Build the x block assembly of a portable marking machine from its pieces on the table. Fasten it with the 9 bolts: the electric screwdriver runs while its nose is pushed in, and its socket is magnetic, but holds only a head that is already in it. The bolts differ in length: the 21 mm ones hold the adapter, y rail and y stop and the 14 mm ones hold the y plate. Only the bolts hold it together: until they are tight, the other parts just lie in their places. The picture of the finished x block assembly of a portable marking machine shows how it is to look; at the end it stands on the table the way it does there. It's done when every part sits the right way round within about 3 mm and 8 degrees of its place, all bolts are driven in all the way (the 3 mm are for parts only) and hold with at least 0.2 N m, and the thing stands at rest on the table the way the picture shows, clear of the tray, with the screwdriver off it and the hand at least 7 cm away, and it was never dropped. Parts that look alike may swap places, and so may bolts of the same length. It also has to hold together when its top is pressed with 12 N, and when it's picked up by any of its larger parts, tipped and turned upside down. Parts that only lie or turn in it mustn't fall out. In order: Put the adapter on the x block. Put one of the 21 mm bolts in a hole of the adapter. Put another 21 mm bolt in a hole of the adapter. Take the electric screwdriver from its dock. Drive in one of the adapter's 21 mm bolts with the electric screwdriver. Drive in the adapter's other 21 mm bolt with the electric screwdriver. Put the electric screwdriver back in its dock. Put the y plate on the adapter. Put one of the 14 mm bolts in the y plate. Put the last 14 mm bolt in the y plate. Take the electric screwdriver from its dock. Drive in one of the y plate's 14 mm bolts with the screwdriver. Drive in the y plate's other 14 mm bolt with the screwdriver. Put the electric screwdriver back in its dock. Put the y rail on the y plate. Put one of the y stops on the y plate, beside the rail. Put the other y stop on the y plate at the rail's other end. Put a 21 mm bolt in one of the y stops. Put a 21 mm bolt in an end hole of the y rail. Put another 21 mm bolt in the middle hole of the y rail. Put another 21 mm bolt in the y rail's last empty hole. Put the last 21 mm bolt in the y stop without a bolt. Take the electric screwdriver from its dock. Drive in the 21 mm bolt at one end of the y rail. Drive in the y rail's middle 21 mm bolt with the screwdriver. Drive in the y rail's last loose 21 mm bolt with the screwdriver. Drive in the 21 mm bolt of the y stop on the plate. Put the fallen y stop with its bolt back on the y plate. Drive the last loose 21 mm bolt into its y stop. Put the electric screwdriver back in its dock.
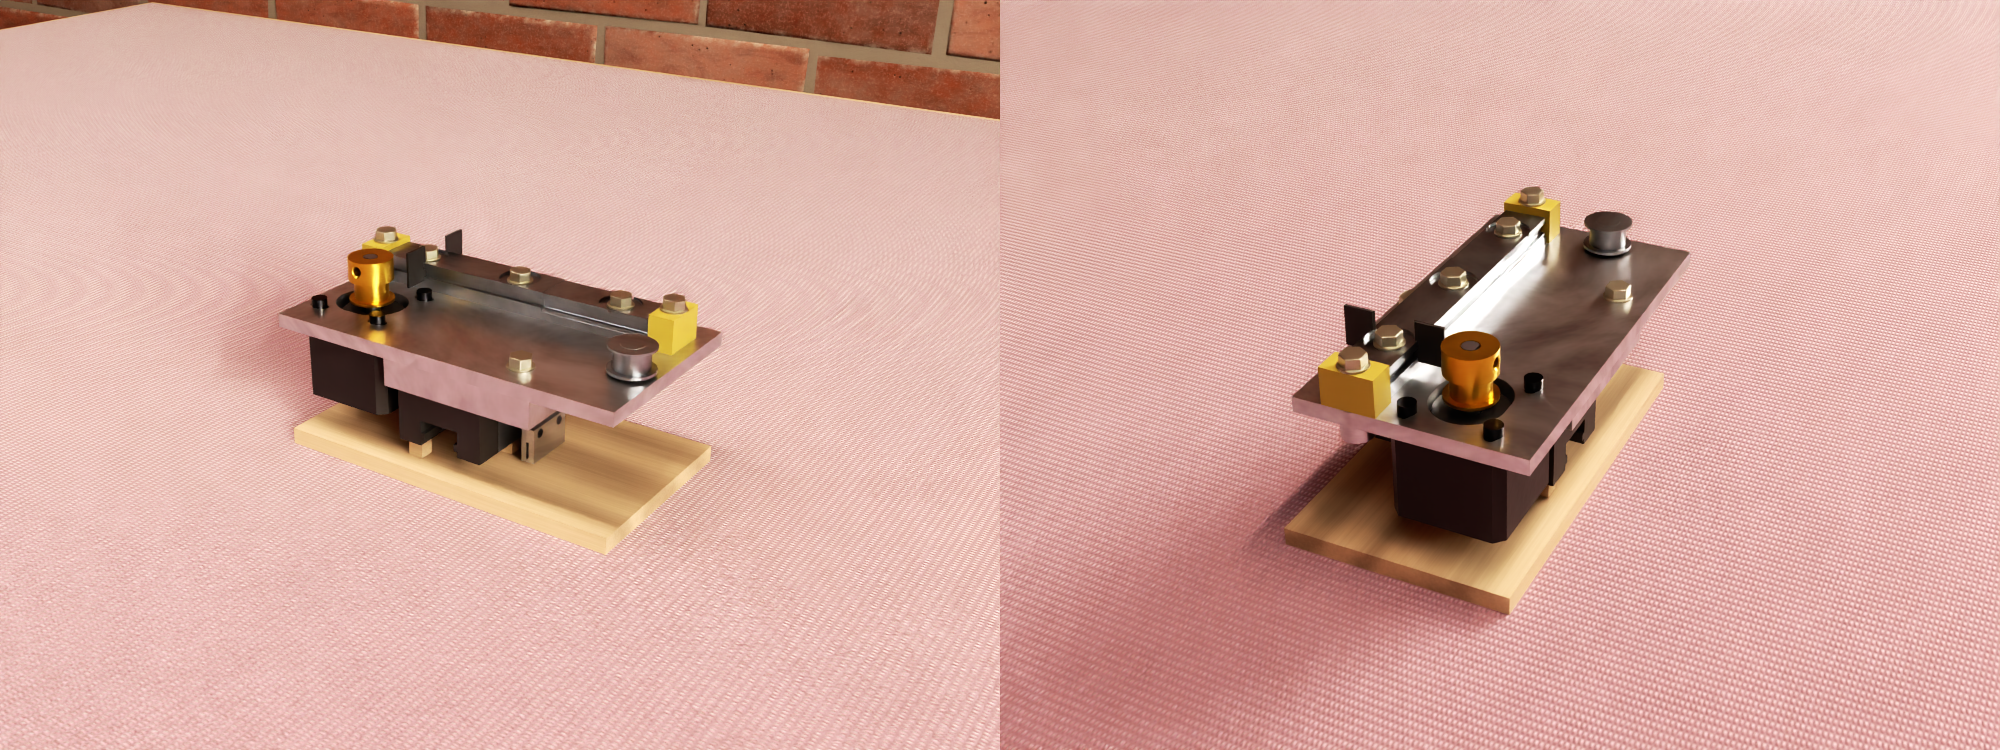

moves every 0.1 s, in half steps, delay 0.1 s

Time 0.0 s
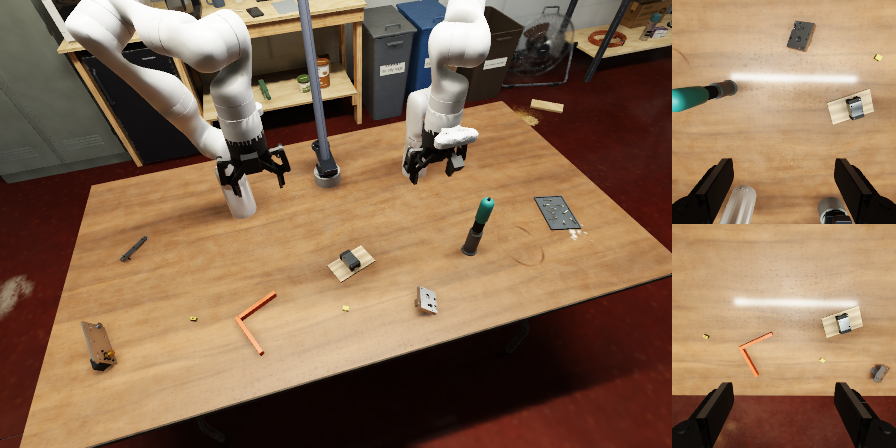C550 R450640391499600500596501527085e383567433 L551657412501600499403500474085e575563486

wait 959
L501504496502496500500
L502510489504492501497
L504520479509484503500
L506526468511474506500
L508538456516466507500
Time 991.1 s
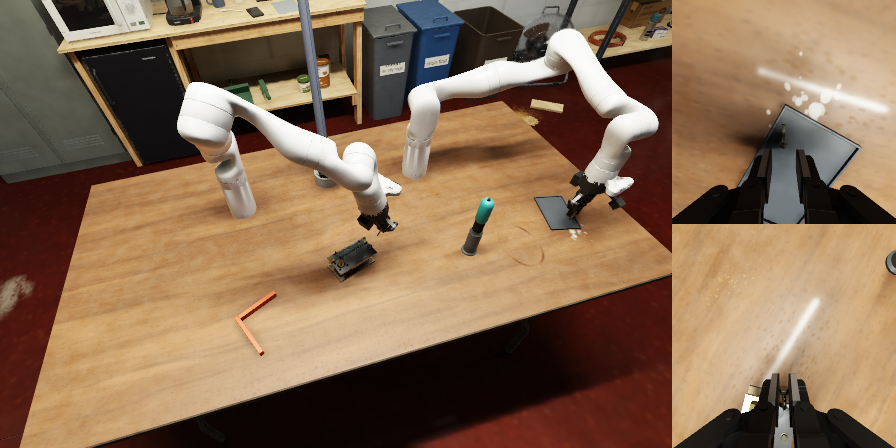C550 R521704415525593528573501432008e430595392 L681726441500600500414500449022e663631516

R440462472544498462500
R434474471549498459500
R429486468551500456500
R427498468551500456500
R430518472547500457500
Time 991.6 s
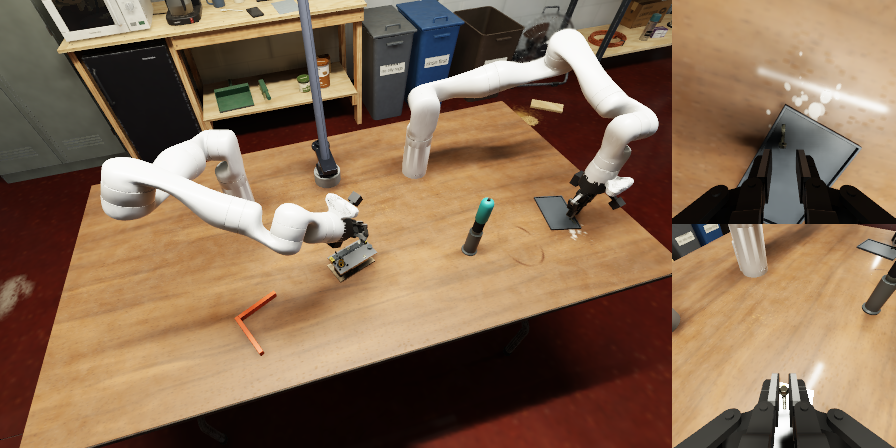C550 R505695408551562559574503433008e389623371 L681726441500600500414500449022e663631516

R435536475544500460500
R445546479537498467500
R458548483528498477500
R474544492520498484500
R483542497512500490500
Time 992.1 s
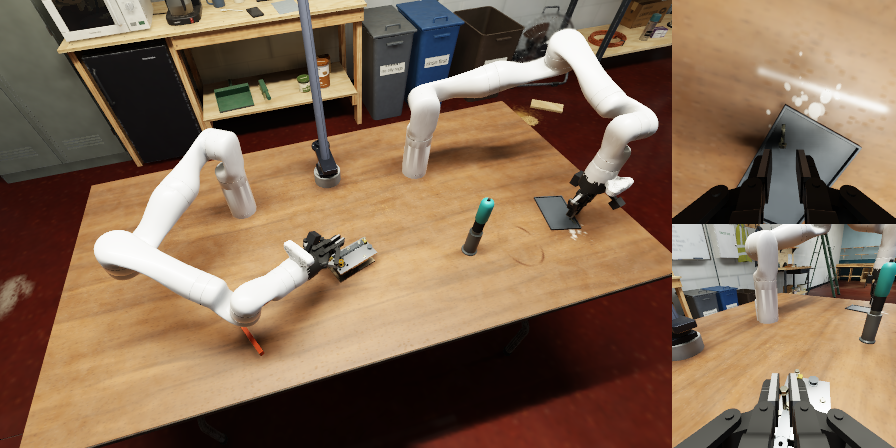C550 R489703401564519574575502434008e366669369 L681726441500600500414500449022e663631516

R494532499
R499524496
R501516496
R500512500
R500506500
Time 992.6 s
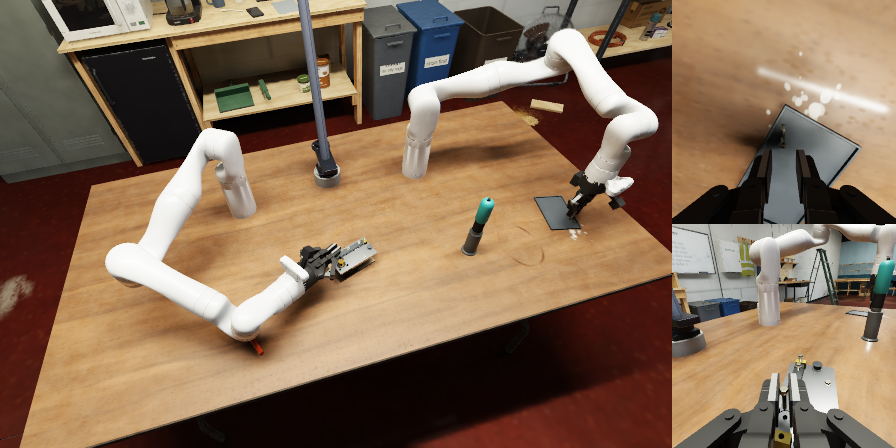C550 R487711400565512575575502434008e365679370 L681726441500600500414500449022e663631516

hold
hold
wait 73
R500502500
hold
R500504500
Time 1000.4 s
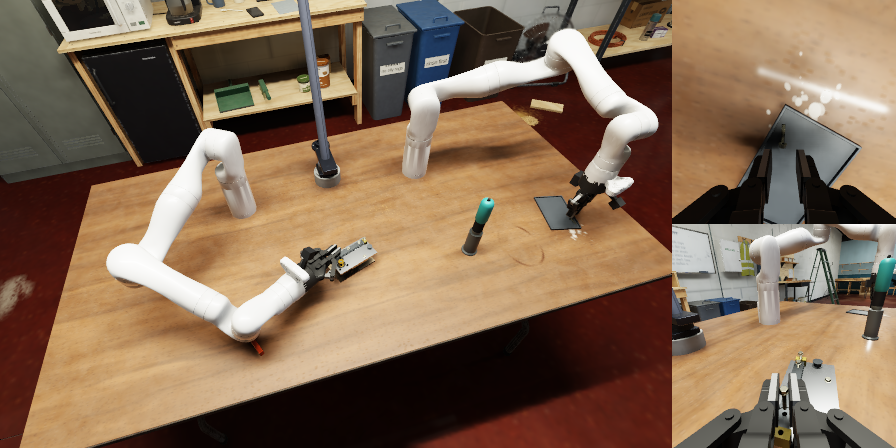C550 R487712400565513575575502434008e365680370 L681726441500600500414500449022e663631516

R498506500
hold
R500504498
R502502498
R502502500
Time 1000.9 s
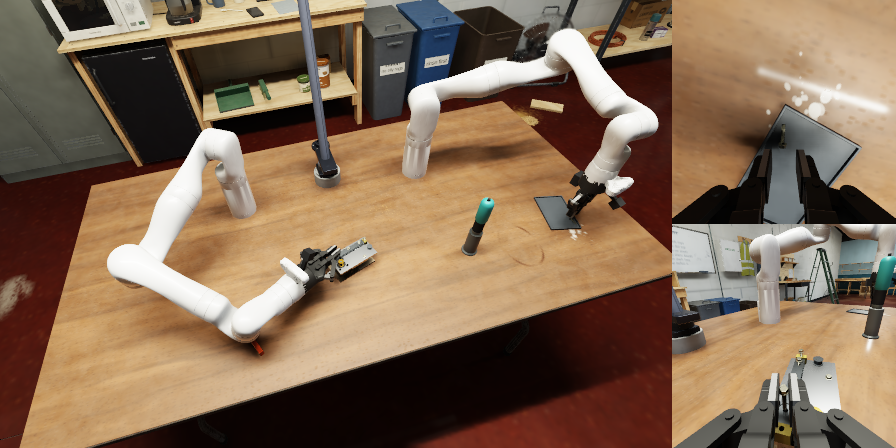C550 R487713400565512575575502434008e365680370 L681726441500600500414500449022e663631516

hold
R500502500
hold
R500502502
hold
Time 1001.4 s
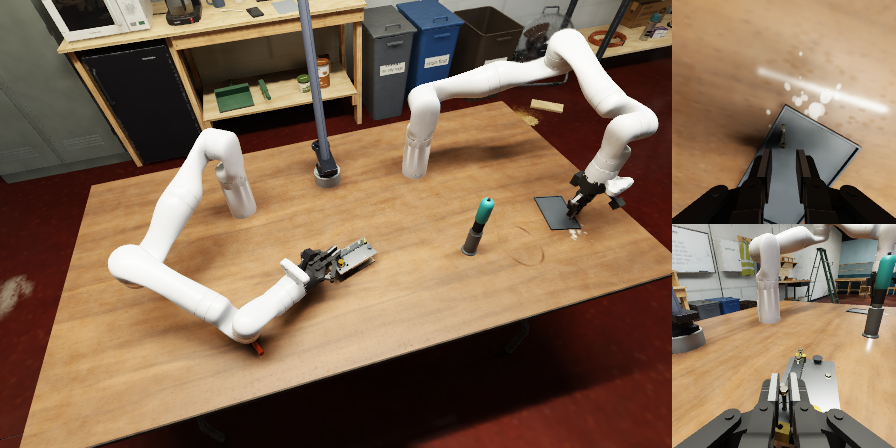C550 R487713400565512575575502434008e366681370 L681726441500600500414500449022e663631516

R502502502
R502502500
R502504498
R500504498
R498504498
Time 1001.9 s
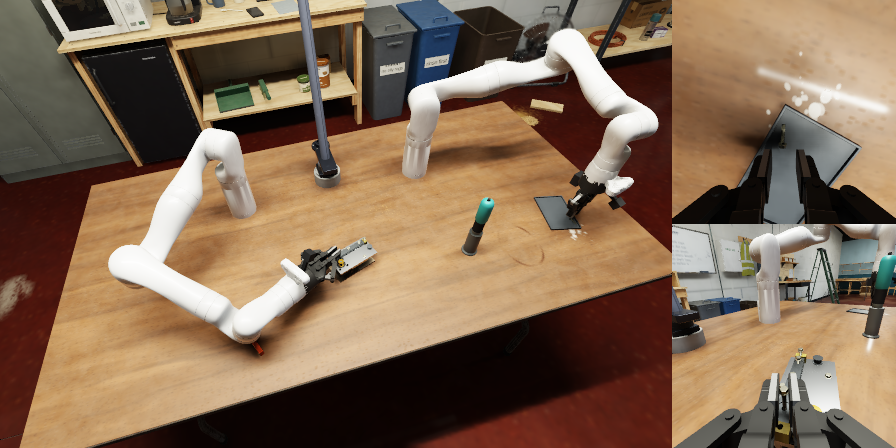C550 R487714400565512575575503434008e366681370 L681726441500600500414500449022e663631516

R498504500
R498502502
R500502502
R502502498
R502504498e504510499
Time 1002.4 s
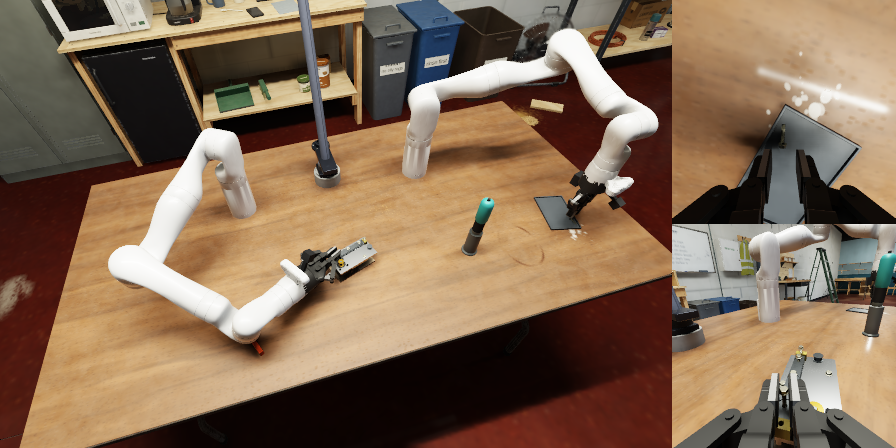C550 R487714400565512575575502434008e365681371 L681726441500600500414500449022e663631516

R502504500
R502504500
hold
hold
hold
